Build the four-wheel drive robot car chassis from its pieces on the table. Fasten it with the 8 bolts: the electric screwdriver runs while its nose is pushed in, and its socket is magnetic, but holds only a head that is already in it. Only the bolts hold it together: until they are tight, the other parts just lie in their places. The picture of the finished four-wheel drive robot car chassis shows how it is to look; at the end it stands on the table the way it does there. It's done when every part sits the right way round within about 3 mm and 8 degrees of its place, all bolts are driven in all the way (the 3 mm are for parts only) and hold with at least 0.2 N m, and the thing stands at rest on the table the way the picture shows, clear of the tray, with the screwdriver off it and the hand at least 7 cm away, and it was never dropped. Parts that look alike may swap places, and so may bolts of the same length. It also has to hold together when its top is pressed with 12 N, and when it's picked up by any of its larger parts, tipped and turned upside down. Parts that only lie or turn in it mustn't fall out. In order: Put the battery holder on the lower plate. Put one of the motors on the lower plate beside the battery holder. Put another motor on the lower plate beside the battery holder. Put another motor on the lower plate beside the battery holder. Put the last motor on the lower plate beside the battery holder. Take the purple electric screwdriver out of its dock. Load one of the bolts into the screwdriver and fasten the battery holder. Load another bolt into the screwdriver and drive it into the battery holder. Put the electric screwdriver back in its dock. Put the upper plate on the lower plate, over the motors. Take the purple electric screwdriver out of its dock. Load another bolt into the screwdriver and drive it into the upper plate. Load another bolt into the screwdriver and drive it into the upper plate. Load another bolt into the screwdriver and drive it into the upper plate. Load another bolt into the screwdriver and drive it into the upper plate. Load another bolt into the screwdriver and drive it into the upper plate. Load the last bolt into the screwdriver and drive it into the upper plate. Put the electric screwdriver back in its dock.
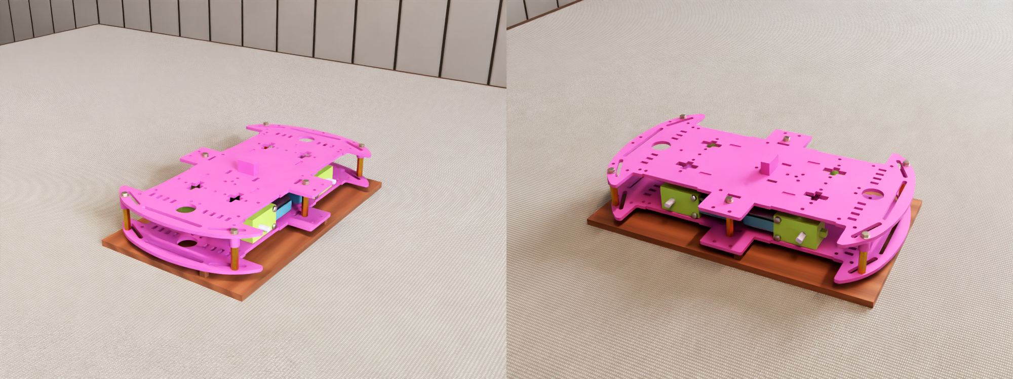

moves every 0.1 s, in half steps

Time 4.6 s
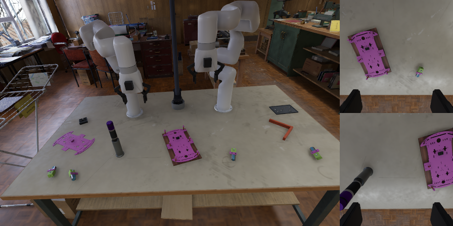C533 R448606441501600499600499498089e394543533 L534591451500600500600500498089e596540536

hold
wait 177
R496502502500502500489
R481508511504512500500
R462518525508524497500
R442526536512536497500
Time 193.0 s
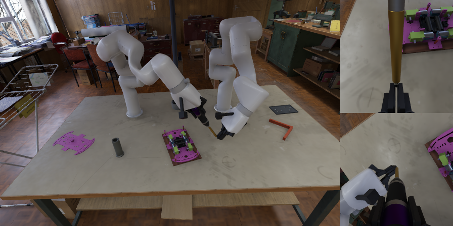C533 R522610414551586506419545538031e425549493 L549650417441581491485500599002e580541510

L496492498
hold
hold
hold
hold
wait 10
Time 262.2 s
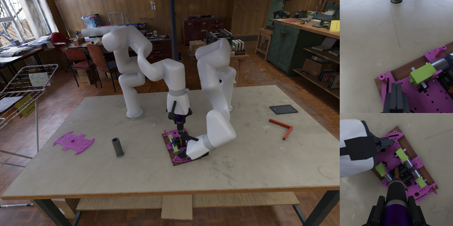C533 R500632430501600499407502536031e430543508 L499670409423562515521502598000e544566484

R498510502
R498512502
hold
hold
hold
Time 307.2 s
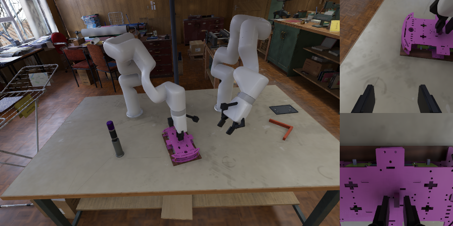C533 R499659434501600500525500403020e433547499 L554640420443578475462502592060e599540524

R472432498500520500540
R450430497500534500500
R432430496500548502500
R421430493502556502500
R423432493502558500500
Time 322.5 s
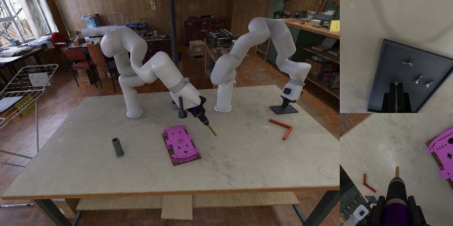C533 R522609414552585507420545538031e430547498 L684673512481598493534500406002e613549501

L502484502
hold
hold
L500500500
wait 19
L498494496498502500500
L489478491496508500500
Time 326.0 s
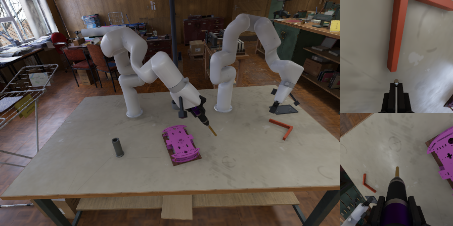C533 R522609414552585507420545538031e430547498 L645663481457586472443450435002e595540523

L408492434464560494500
L412490438463558492500
L416488441463556492500
L412488438463560490500
L414490437463556490500
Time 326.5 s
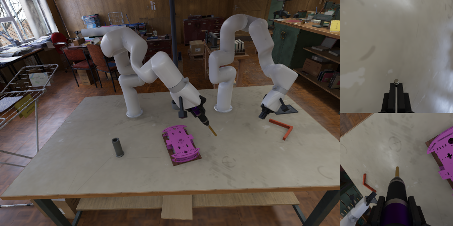C533 R522609414552585507420546538031e430547498 L621660464448580471418444493002e590539529

L412490436465556490500
L412490436465554490500
L412490436465554488500
L410492436465554488500
L414496437467552488500
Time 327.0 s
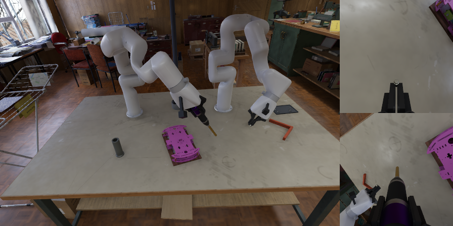C533 R522609414552585507420545538031e431547498 L598657447442577475424459550002e589539528

L414498435467554488500
R500498500500500498500 L414496435467554488500
L418494437471552490500
L416494437473552490500
L414492435473554488500
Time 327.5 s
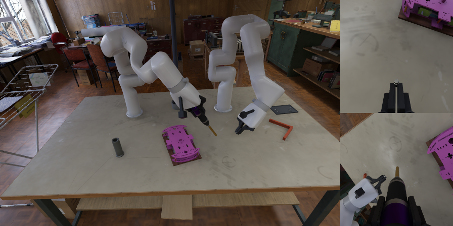C533 R522609414552585507420546538031e430547498 L577657432439578483453482586002e587539517

L416490437473552488500
L414488441475550490500
L425490457482538493500
L436490472488522495500
L445490482494510498500
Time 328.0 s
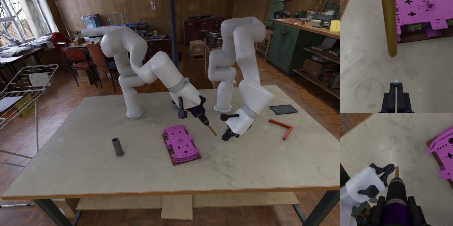C533 R522609414552585507420546538031e430547498 L556654419441580491488502599002e582541508

L461492490
L484496497
hold
hold
hold
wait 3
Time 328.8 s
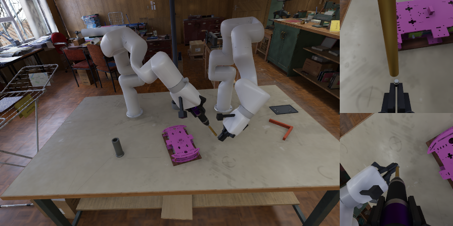C533 R522609414552585507420546538031e430547498 L551653418441580491489503599002e581541508

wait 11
L498498498
L496490498
L494482498
L492480497
L492484497
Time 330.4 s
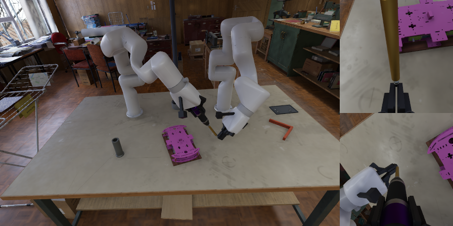C533 R522609414552585507420546538031e430547498 L549650417441580491489503599002e581541509

L492486497
L496492498
hold
hold
hold
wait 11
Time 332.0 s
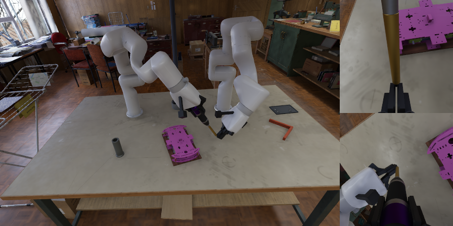C533 R521609414552585507420546538031e430547498 L549648417441580491489503599002e581540510

R500500500498496498500
R502500500488480497500 L500500498
R502500500476460496500
R502500500470450496500 L500498498
R502500498468446494500 L500498498
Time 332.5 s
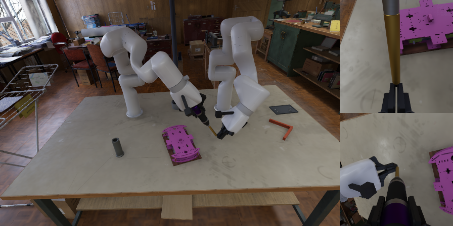C533 R522609414552585506414552504031e430547498 L549648417441580491489503599002e581541510

R502502498470448494500 L500498498
R502502498470448494500 L500498498
R502500500468448494500 L502498498
R500500500468448494500 L502498498
R500500500470450494500 L502500498
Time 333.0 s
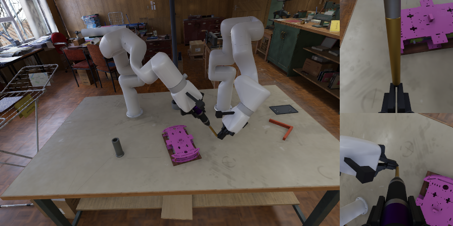C533 R522609414552585506428548450031e429547496 L549648416441580491489503599002e581541509

R500500498474456496500
R502500500488478499500 L502498500
R502498500502504500500
R500498500510516499500 L500496500
R498500500508514501500
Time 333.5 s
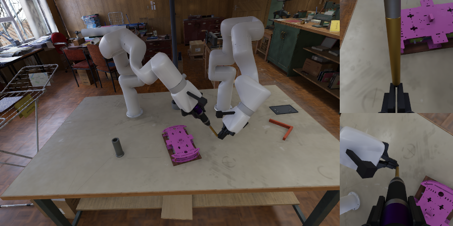C533 R522609414552585507433546442031e429548496 L549648416441580491489503599002e581541509

R500500502504508502500
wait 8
R500500500
hold
hold
hold
hold
L500498500500500500514
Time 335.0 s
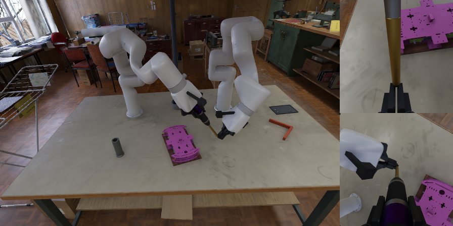C533 R522609414552585506431547445031e429548496 L549648416441580491489503599002e581541509

L500498500500500500507
L500500500
hold
hold
hold
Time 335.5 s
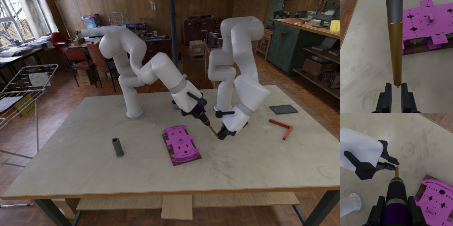C533 R522610414552585507430546445031e429548496 L549648416441580491489503599013e581541510

R498492498 L504496502
R492484497 L510486501
R486476497 L514478501
R486476497 L516478501
R492482501 L512484501
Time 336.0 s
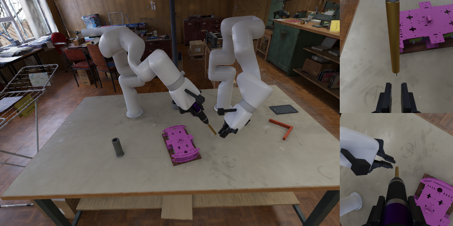C533 R520606413552585506430546445031e428547497 L552644417441580491489503599013e582540512

R496490500
hold
L500500500
hold
hold
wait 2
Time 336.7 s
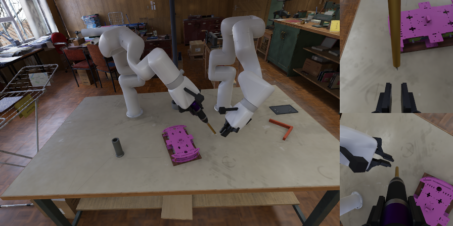C533 R519605414552585506430546445031e428547498 L553643417441580491489503599013e583540513

hold
hold
hold
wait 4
R499500510502506502500
R494502528505514508500
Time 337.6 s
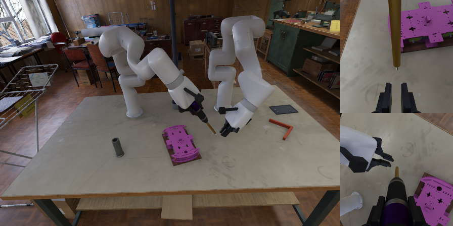C533 R519605414551586506429546447031e428546498 L552643417441580491489503599013e583540513

R489504553505526514500 L490500505500502502487
R481508573507538520500 L473504512500506504500
R476512590510546525500 L449512521501512508500
R474512598510548527500 L434518530501516512500
R474510600510548527500 L424518537501518514500
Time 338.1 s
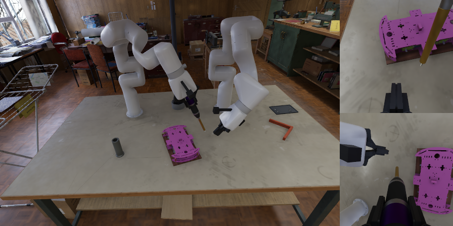C533 R514608434536593498409534478031e427540518 L543645420436577496497502600000e582540511

R475512602512550527500 L415518542501518514500
R476516598512550527500 L411516542501520514500
R474516596512548527500 L411518542501520516500
R478516594512546527500 L409518542501520516500
R483522581510540523500 L415520544501518516500
